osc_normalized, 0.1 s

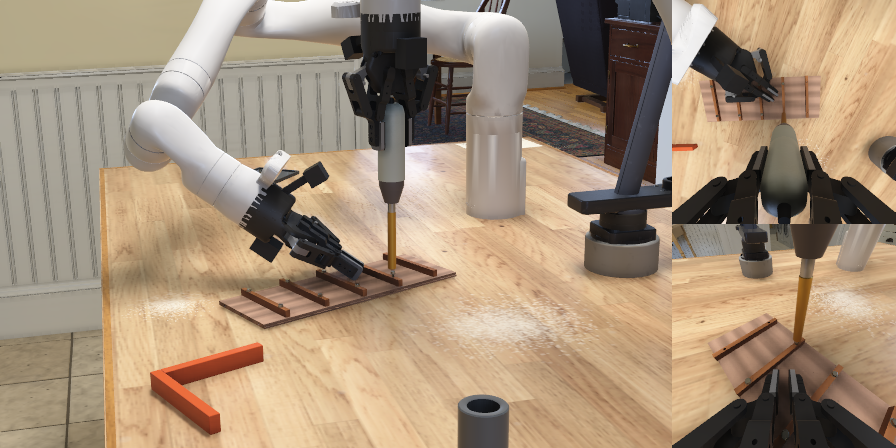R 385 -48 31, -77 28 -57, 34 94 0, 10. L 328 -8 216, 0 0 -100, -94 -35 0, 36. Camera 678 1230 450, -21 -94 -27, -97 22 -3

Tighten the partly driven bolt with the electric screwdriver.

[0.000, 0.000, 0.000, 0.000, 0.000, 0.000, 0.77, 0.004, 0.002, -0.008, 0.000, 0.000, 0.000, 0.40]
